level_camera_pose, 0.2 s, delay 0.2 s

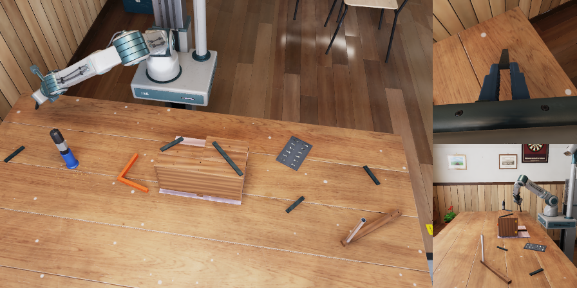R -716 1043 1035, -62 68 39, 52 0 85, 13. Base. Camera 1937, 0 80 60, 100 0 0
R321761509438568539552500585013 B500500500

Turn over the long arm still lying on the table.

R334773501465591522552499585009
